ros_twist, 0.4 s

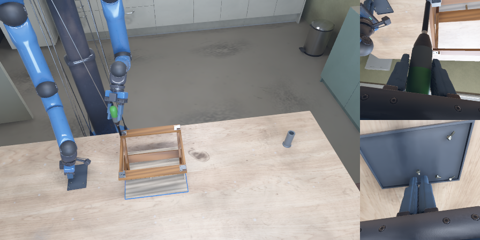R 465 -278 788, -7 -25 -97, 97 -25 0, 6. L 486 23 1096, 50 -42 -76, 65 76 1, 38. Base. Camera 1428 -93 2051, -60 29 -74, 46 89 -3

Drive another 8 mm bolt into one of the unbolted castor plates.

right_twist: {linear: {x: 0.000, y: 0.000, z: 0.000}, angular: {x: 0.00, y: 0.00, z: 0.00}}
right_gripper: {position: 0.008}
left_twist: {linear: {x: 0.001, y: -0.001, z: -0.001}, angular: {x: 0.00, y: 0.00, z: 0.00}}
left_gripper: {position: 0.029}
cmd_vel: {linear: {x: 0.000, y: 0.000}, angular: {z: 0.000}}
